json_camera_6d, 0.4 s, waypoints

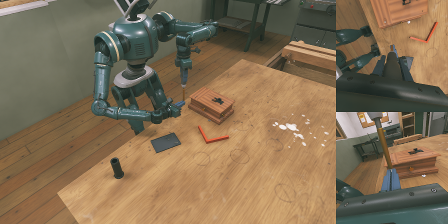R 86 -53 1266, 70 -38 60, 71 42 -56, 2. L 86 -187 1161, 4 76 65, 28 61 -74, 35. Base. Camera 905, -5 -76 -65
{"right": {"position": [0.086, -0.053, 1.266], "rotation": [0.043, -0.820, -0.570, 0.713, 0.425, -0.557], "gripper": 0.002}, "left": {"position": [0.086, -0.187, 1.161], "rotation": [0.958, -0.216, 0.190, 0.285, 0.613, -0.737], "gripper": 0.035}, "base": [0.000, 0.000, 0.000]}

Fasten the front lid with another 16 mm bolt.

{"right": {"position": [0.086, -0.054, 1.266], "rotation": [0.041, -0.820, -0.572, 0.713, 0.424, -0.558], "gripper": 0.000}, "left": {"position": [0.086, -0.182, 1.165], "rotation": [0.958, -0.216, 0.191, 0.285, 0.613, -0.737], "gripper": 0.000}, "base": [0.000, 0.000, 0.000]}
